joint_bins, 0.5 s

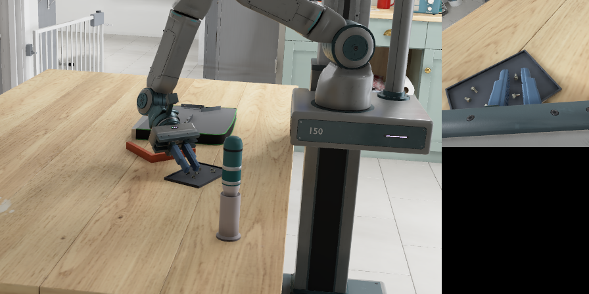R joints 76 59 -1 102 60 70 18, 333 -361 29, 70 53 -48, 60 -80 0, 16. Torso joints 506. Base. Camera 1964 -151 581, -95 -8 -29, -10 99 4

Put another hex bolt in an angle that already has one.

126 130 128 125 126 129 129 30 128 128 128 128
